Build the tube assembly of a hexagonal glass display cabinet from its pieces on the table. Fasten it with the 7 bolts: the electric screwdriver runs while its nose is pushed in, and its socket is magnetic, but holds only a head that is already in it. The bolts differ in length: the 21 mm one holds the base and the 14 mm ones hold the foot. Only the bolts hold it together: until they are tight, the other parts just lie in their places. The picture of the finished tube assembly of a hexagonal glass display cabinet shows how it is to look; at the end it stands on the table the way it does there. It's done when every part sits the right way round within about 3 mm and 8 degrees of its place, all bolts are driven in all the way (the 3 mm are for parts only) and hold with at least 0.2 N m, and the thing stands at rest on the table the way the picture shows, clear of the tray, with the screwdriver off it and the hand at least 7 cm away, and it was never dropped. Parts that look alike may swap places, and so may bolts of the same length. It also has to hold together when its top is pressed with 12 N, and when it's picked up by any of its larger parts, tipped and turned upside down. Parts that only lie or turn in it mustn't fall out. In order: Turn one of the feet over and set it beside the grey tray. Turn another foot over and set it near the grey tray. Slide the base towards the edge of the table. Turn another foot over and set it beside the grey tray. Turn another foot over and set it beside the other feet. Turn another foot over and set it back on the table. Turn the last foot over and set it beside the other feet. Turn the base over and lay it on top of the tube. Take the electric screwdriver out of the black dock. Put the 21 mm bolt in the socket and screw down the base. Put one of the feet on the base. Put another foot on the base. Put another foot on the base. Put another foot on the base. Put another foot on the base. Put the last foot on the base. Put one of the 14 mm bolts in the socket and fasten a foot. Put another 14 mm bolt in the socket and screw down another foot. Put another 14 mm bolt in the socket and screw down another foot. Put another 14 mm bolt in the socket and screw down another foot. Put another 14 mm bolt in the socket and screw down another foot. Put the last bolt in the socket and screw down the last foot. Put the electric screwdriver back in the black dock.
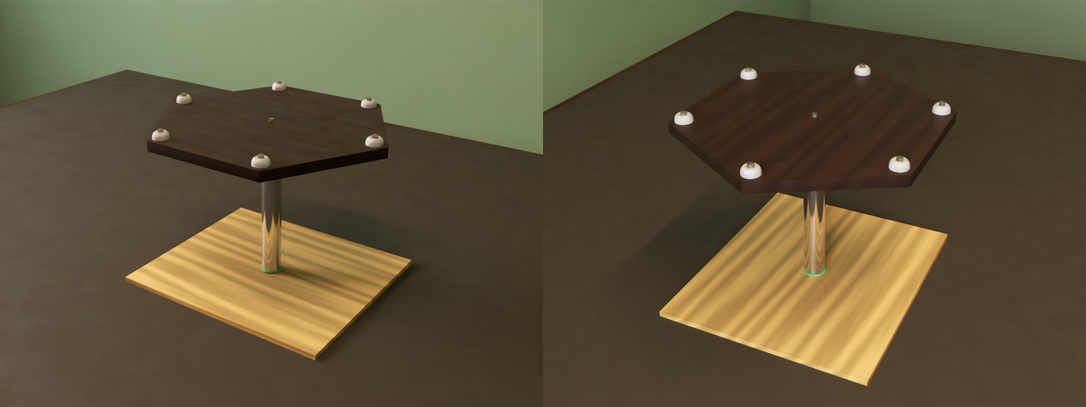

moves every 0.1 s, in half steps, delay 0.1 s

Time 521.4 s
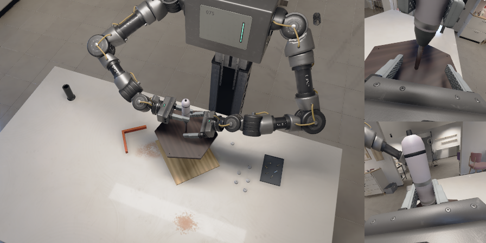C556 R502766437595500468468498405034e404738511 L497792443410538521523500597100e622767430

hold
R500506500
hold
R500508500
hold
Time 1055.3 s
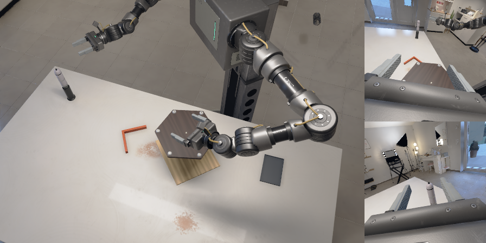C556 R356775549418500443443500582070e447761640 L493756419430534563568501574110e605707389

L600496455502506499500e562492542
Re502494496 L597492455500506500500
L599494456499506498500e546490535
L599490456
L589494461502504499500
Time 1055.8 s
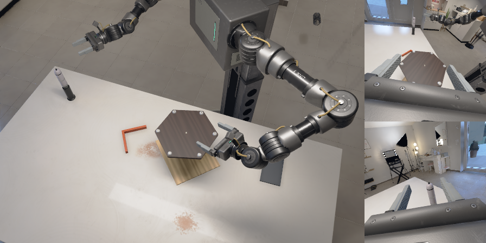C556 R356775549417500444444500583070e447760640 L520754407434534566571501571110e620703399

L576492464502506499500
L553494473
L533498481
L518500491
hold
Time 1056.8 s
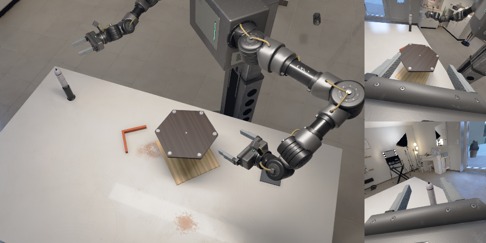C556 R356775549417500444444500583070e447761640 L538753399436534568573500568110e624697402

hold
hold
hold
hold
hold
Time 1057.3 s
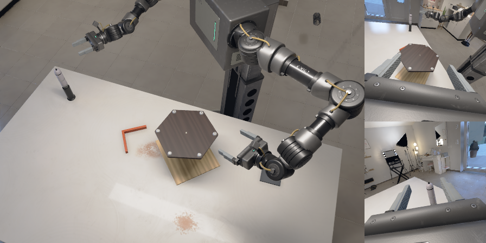C556 R356775549417500444444500583070e447761640 L538753399436534568573500568110e624697402

done
